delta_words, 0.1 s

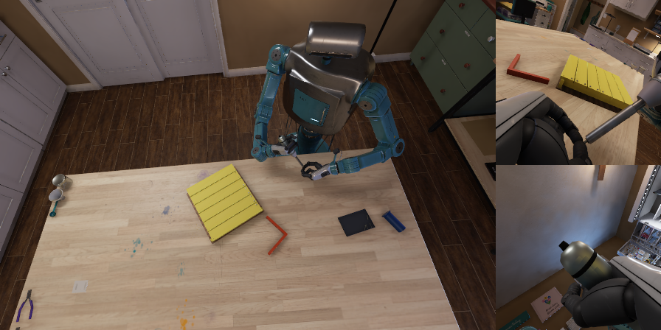R 178 887 590, 79 -37 49, 31 -45 -84, 0, tips 35 64 103, 20 38 68, 6 37 67. L 218 1045 513, -64 45 62, 61 -18 77, 0, tips 19 -41 106, 19 -53 107, 6 -45 63. Base. Camera 1157, -5 89 45, 100 6 0

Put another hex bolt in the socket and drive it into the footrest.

R up 1 tipaway 0t500501499i501508489m500509490 L left 2 down 1 tipnear 6 ccw 8 tipleft 3t501496497i501505497m500500500
